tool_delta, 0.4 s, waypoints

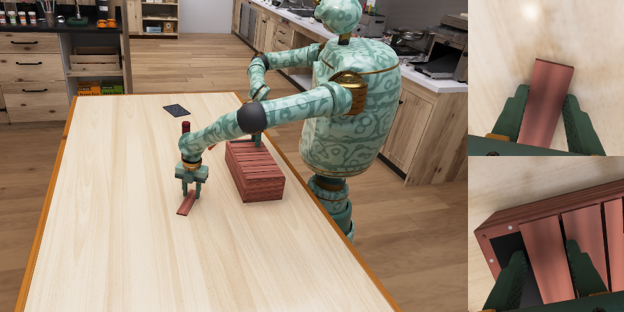R 142 699 1316, 3 99 -11, 24 -11 -96, 43. L -98 799 1063, 0 100 0, 98 0 -22, 37. Base. Camera 1575, 4 51 86, 100 -7 0

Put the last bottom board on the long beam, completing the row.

R501477467501500508502 L517502457500500507498
